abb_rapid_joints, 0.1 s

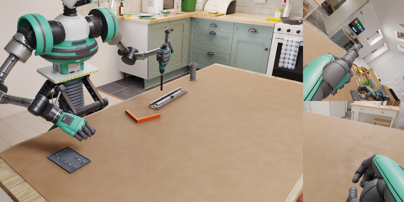R joints 7 50 -2 102 83 -50 2, 507 -267 78, 3 57 -82, 98 13 13, 1, tips 17 35 106, 18 59 108, 7 43 74, -10 40 66, -21 39 59. L joints -1 40 17 117 122 -59 27, 430 200 297, -16 -99 2, -99 16 1, 0, tips 65 -96 79, 22 -50 84, 5 -47 84, -11 -44 82, -30 -56 81. Torso joints 235. Base. Camera 1334 -843 658, -60 69 -41, 75 66 1
T_ROB_R: MoveAbsJ [6.8,49.7,-1.8,102.2,83.0,-50.0,2.0], vmax, fine, tool0;
T_ROB_R: g_MoveTo 0.7;
T_ROB_R: Set_thumb [17.0,35.3,106.2];
T_ROB_R: Set_index [18.2,58.6,108.1];
T_ROB_R: Set_middle [6.7,43.3,73.8];
T_ROB_R: Set_ring [-9.8,40.1,65.8];
T_ROB_R: Set_little [-21.4,39.1,59.2];
T_ROB_L: MoveAbsJ [-0.7,40.5,17.1,116.5,121.7,-59.0,27.1], vmax, fine, tool0;
T_ROB_L: g_MoveTo 0.0;
T_ROB_L: Set_thumb [64.8,-95.6,79.3];
T_ROB_L: Set_index [21.8,-49.6,84.3];
T_ROB_L: Set_middle [5.0,-47.2,84.2];
T_ROB_L: Set_ring [-11.4,-43.6,82.2];
T_ROB_L: Set_little [-30.5,-55.6,81.3];
Set_torso [235.4];
Set_base [0.0,0.0,0.0];

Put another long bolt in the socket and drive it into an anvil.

T_ROB_R: MoveAbsJ [6.2,52.9,-2.8,103.4,75.8,-49.0,2.7], vmax, fine, tool0;
T_ROB_R: g_MoveTo 1.0;
T_ROB_R: Set_thumb [17.0,34.9,106.1];
T_ROB_R: Set_index [18.2,58.9,107.2];
T_ROB_R: Set_middle [6.6,43.3,73.8];
T_ROB_R: Set_ring [-9.8,40.1,65.9];
T_ROB_R: Set_little [-21.3,39.1,58.9];
T_ROB_L: MoveAbsJ [-2.5,40.3,23.1,110.6,125.9,-67.1,22.8], vmax, fine, tool0;
T_ROB_L: Set_thumb [64.4,-95.5,79.7];
T_ROB_L: Set_index [21.9,-49.5,81.7];
T_ROB_L: Set_middle [5.0,-48.1,81.5];
T_ROB_L: Set_ring [-11.5,-43.7,79.9];
T_ROB_L: Set_little [-30.4,-55.5,81.2];
